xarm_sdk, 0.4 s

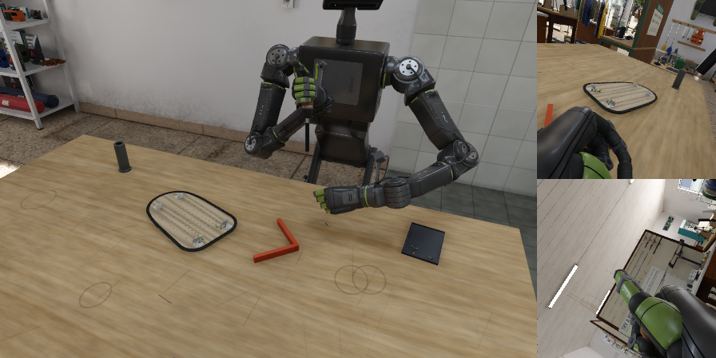R 391 9 418, 69 58 44, 56 -81 19, 0, tips 66 95 80, 21 32 67, 6 29 60, -11 27 59, -29 44 73. L 435 61 100, -54 -63 -55, -69 71 -14, 0, tips 17 -42 105, 20 -52 107, 7 -44 68, -10 -41 60, -21 -40 54. Base. Camera 1330 255 728, -78 -32 -54, -38 93 0
right.set_servo_cartesian([390.9, 9.0, 418.1, 24.0, -61.5, -166.6])
right.set_gripper_position(0)
right.move_thumb(65.7, 95.1, 79.5)
right.move_index(21.4, 32.3, 66.6)
right.move_middle(5.6, 29.0, 59.7)
right.move_ring(-10.9, 26.6, 58.7)
right.move_little(-28.6, 43.8, 73.5)
left.set_servo_cartesian([435.5, 61.4, 100.0, -166.0, -55.4, -147.4])
left.set_gripper_position(0)
left.move_thumb(17.2, -42.5, 105.0)
left.move_index(19.6, -51.7, 106.8)
left.move_middle(6.6, -43.8, 67.8)
left.move_ring(-9.8, -41.4, 60.4)
left.move_little(-21.3, -40.2, 54.3)
base.move(0.0, 0.0, 0.0)

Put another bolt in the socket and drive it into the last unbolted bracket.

right.set_servo_cartesian([402.8, -6.6, 413.4, 23.6, -63.0, -168.9])
right.move_thumb(64.1, 95.4, 80.6)
right.move_index(21.5, 33.5, 63.1)
right.move_middle(5.4, 32.5, 58.4)
right.move_ring(-11.6, 29.5, 55.1)
right.move_little(-28.7, 43.9, 72.3)
left.set_servo_cartesian([435.2, 61.9, 93.2, -166.3, -47.5, -149.9])
left.move_thumb(17.4, -36.7, 106.2)
left.move_index(18.7, -57.3, 107.8)
left.move_middle(6.6, -43.9, 73.5)
left.move_ring(-9.8, -41.4, 64.1)
left.move_little(-20.6, -38.8, 58.8)
base.move(0.1, 0.1, 0.0)
